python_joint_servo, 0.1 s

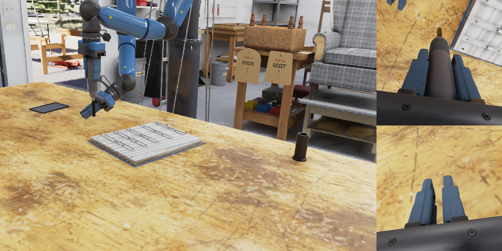R joints -44 7 51 -74 -54 -70, 496 -54 802, 81 -29 -51, -34 -94 0, 14. L joints -19 23 83 0 -106 17, 544 54 985, 0 -1 -100, 3 100 -1, 31. Torso joints 810. Base. Camera 1426 1058 1244, -79 -52 -32, -56 83 5
right.servo_j([-0.766, 0.117, 0.885, -1.292, -0.935, -1.218])
right.gripper.move(0.014)
left.servo_j([-0.332, 0.400, 1.456, 0.008, -1.853, 0.301])
left.gripper.move(0.031)
torso.move(0.810)
base.move(0.000, 0.000, 0.000)

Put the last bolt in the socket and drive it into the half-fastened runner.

right.servo_j([-0.767, 0.116, 0.884, -1.292, -0.937, -1.216])
left.servo_j([-0.241, 0.398, 1.433, 0.004, -1.829, 0.159])
left.gripper.move(0.000)
